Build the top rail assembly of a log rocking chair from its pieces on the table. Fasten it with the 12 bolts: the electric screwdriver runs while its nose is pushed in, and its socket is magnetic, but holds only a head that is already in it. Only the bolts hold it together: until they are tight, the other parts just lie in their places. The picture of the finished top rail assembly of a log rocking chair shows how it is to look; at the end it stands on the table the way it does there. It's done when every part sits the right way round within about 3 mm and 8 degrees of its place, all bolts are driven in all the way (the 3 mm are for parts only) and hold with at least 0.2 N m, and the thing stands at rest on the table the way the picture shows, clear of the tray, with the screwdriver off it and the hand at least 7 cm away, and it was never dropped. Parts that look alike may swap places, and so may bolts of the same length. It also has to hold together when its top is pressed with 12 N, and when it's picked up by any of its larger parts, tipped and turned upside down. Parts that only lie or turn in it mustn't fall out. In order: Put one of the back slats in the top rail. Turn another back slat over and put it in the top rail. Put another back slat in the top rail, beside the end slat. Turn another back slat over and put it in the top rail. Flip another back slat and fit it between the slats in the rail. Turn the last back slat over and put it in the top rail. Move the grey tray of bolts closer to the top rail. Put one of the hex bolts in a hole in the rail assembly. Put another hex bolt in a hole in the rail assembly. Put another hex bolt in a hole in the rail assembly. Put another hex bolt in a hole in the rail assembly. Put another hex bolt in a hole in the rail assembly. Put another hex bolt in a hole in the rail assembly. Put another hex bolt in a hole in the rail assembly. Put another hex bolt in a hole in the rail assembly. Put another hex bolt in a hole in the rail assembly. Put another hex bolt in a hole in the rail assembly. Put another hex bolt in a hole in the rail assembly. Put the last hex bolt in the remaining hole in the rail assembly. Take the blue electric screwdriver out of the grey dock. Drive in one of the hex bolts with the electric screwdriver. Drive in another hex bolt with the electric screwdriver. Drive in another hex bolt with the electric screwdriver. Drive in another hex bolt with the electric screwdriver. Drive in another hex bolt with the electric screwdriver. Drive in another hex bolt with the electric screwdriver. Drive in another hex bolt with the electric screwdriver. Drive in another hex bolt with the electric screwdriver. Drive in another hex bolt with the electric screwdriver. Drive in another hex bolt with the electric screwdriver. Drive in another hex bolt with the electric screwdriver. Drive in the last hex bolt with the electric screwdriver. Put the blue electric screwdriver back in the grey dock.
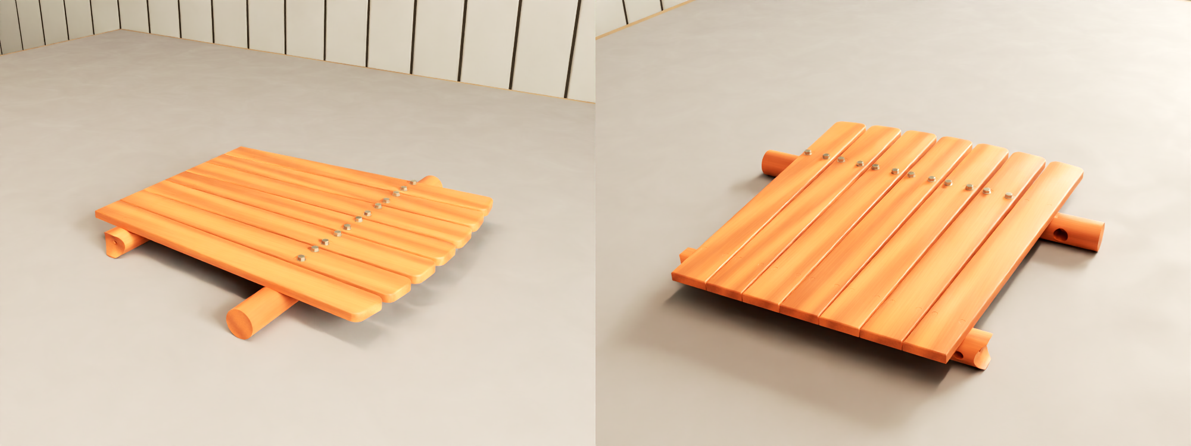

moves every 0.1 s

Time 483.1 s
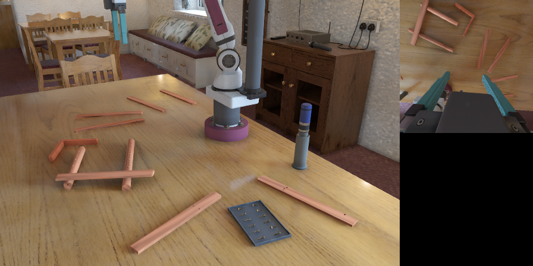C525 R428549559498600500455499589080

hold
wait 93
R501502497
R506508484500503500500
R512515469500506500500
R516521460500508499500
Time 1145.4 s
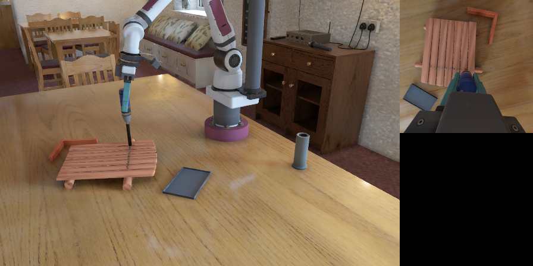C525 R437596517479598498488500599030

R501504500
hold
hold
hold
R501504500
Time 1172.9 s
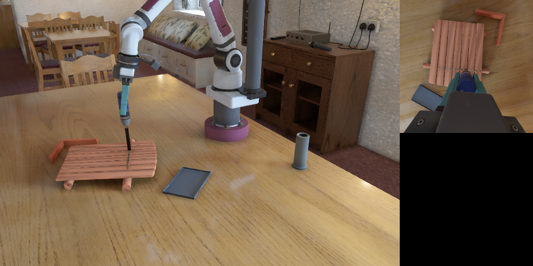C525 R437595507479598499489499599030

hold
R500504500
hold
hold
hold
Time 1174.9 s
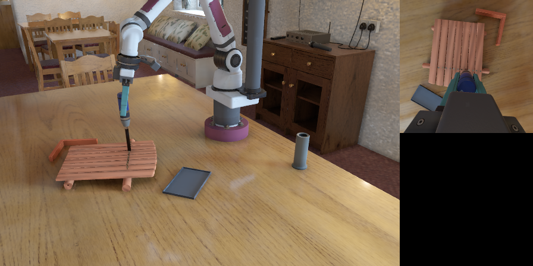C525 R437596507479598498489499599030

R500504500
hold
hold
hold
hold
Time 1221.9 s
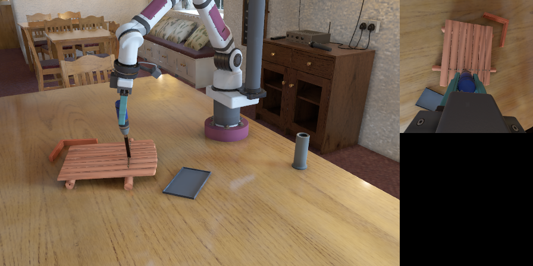C525 R440595488477595519489478597030

R501505479511499502490
R500505482509500502490
R500504486507499502490
R500504488505499502500
R499503489504499502500
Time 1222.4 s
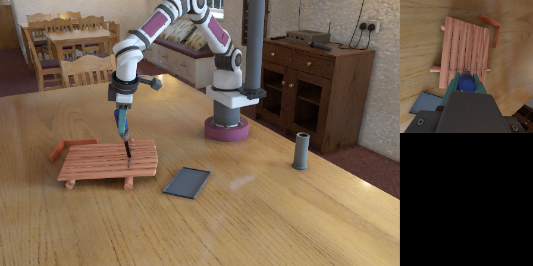C525 R441596479475589538490459590030

R499502491502499502500
R499502493501499502500
R500500496
R500497499
R500493502498500500500
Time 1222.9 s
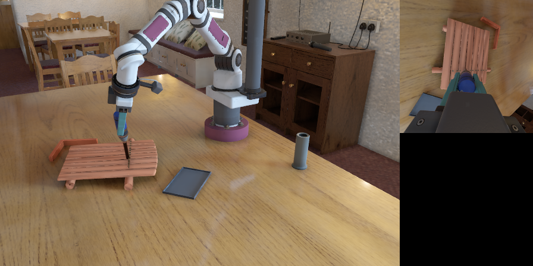C525 R441596477473588539490457590030

R499491505496500499500
R498490511492500498500
R497491517487500498500
R496492521484500498500
R495492521483501497500
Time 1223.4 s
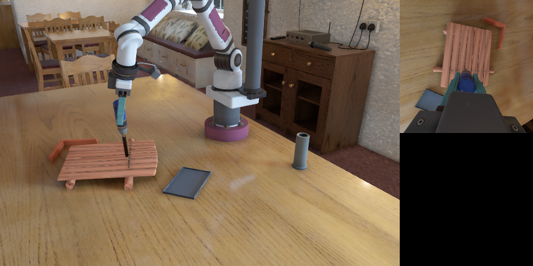C525 R439592486476595519489478597030

R501501497502500500500
R503504488
hold
hold
hold
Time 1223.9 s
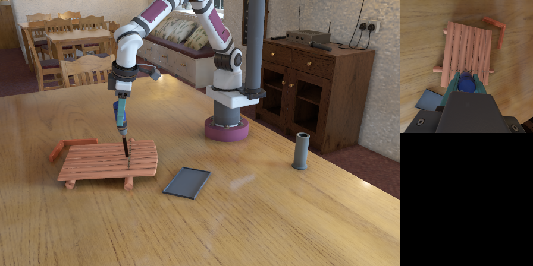C525 R440593484475594523489473596030

R500499500
hold
hold
R500499500
R499498503498500500500
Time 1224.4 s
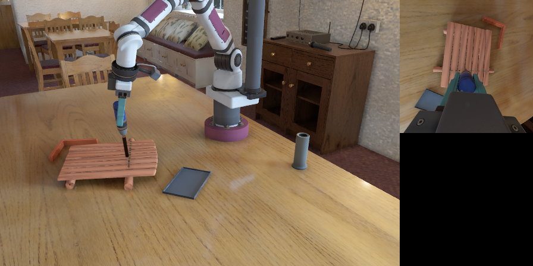C525 R440593484475594523489474596030

R497496511492500499500
R497495519486500498500
R496494523484501497500
R496494520486501498500
R498496511492500499500
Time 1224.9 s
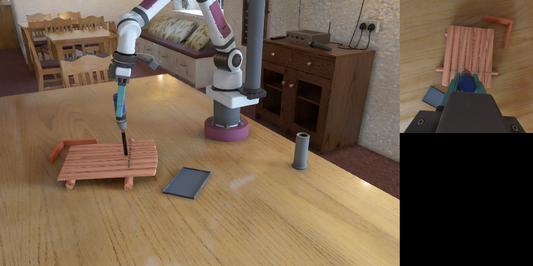C525 R437591494478598499489498599030

R500498504
hold
hold
hold
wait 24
R501499499
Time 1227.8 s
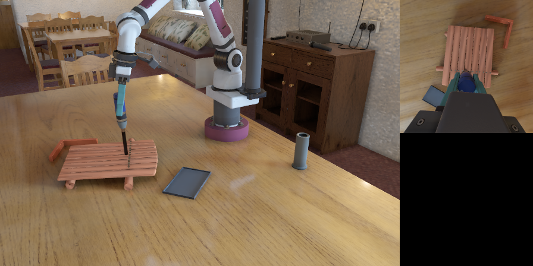C525 R438591494479598499488498599030

R502499497
R503500496
R504500496
R504500496
R503500495
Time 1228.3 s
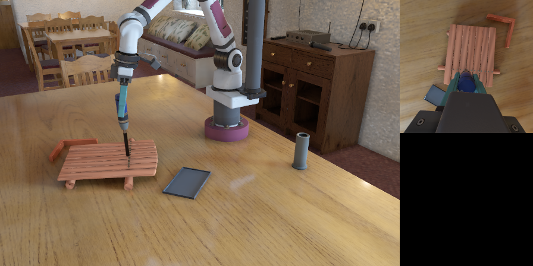C525 R439592492479598499488498599030

R503500495
R503500496
R502501498
R500502500
R499502501
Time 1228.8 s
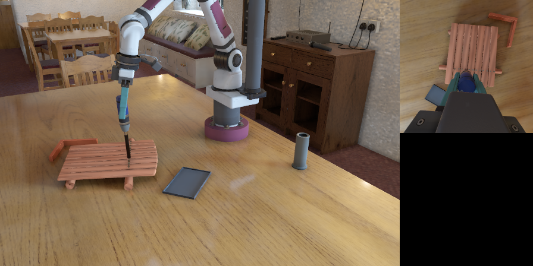C525 R440592491479598499488499599030

R499502501
R500502501
R500503500
R499504500
R499505500
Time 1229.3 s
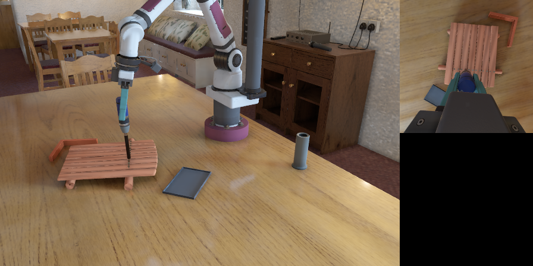C525 R440594491479598499488498599030

R500506500
R500506500
hold
hold
hold
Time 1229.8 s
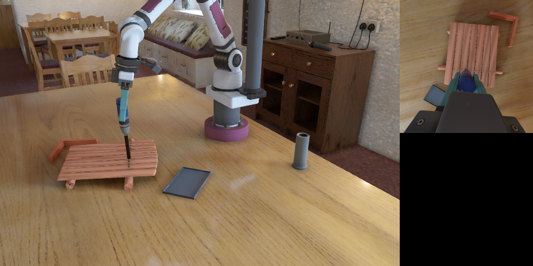C525 R440594491479598499488498599030

hold
R500504500
hold
R500504500
hold
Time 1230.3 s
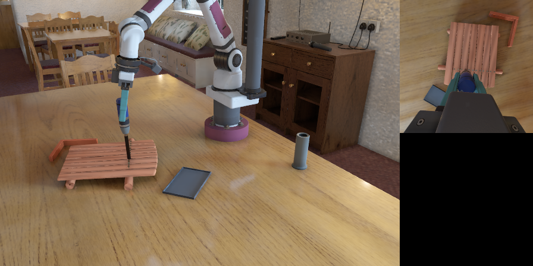C525 R440594491479598499488498599030

R500504500
hold
R500505500
hold
hold
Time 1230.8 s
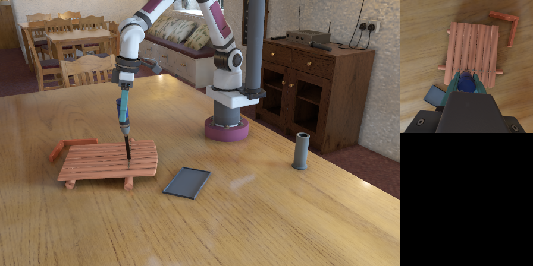C525 R440595491479598499488498599030

hold
hold
hold
hold
hold
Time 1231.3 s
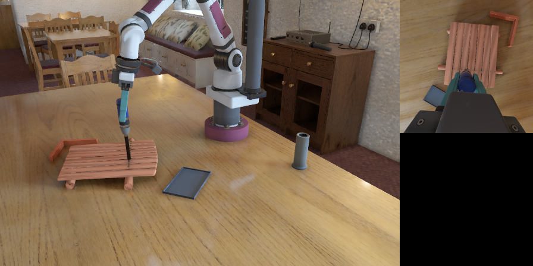C525 R440595491479598499488498599030

R500505500
hold
hold
hold
hold
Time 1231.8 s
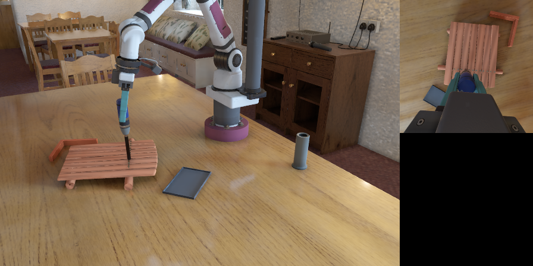C525 R440595491479598499488498599030

hold
hold
hold
hold
R499504499
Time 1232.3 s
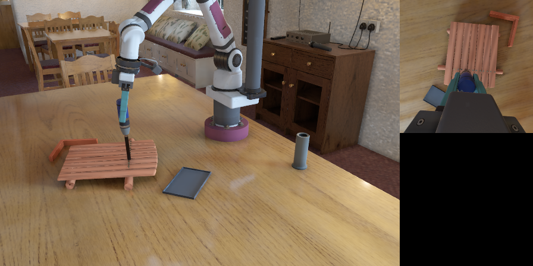C525 R440595491479598499488498599030

hold
R500505500
hold
hold
hold
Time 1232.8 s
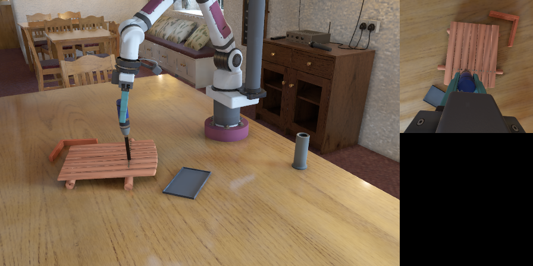C525 R440595491479598499488498599030

hold
hold
hold
hold
hold
